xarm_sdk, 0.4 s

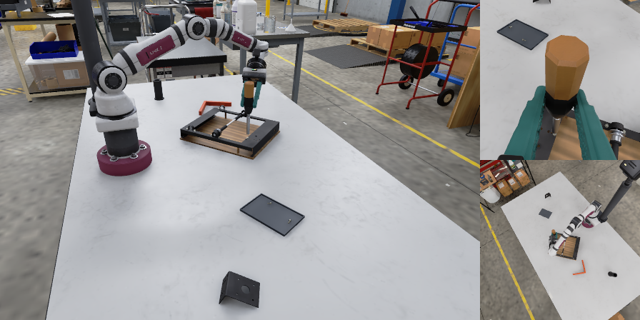R 422 -40 177, -43 -71 -56, -86 52 0, 30. Camera 53 -998 575, 29 81 -52, 94 -33 1
arm.set_servo_cartesian([422.2, -39.8, 177.1, 180.0, -56.2, -121.2])
arm.set_gripper_position(322)

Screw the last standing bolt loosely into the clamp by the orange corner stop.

arm.set_servo_cartesian([421.5, -39.0, 165.5, 180.0, -56.1, -121.2])
arm.set_gripper_position(15)
